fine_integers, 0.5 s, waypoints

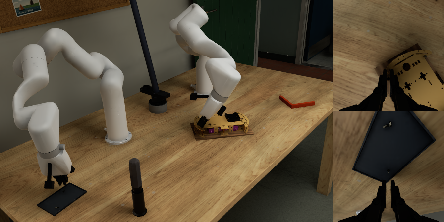R 201 -709 58, -17 20 -97, -74 -67 -1, 10. L 365 -82 79, -46 -15 -87, -31 95 0, 6. Camera 1227 -1187 815, -63 64 -44, 73 68 -6
20071,-70936,5779,-27495,12162,3618,1000,36513,-8227,7925,4178,-26065,1075,617

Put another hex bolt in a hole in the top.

20077,-70932,5780,-27494,12164,3618,1000,36323,-8259,7875,4181,-26072,1058,0
